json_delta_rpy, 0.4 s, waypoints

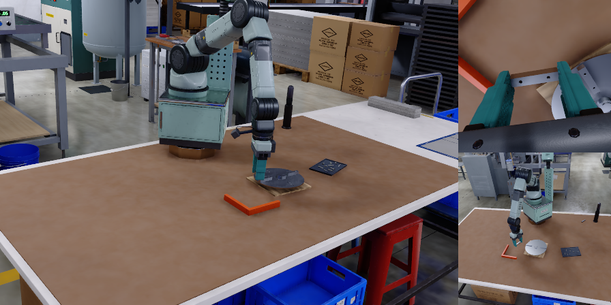R 373 274 85, 0 -1 -100, -98 -21 0, 52. Camera 1976 261 739, -94 -5 -35, -8 99 7

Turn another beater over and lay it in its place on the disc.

{"arm": {"position": {"x": -46.6, "y": 76.8, "z": -8.5}, "rotation": {"roll": 0.4, "pitch": 0.1, "yaw": 17.2}, "grip": 0.44}}
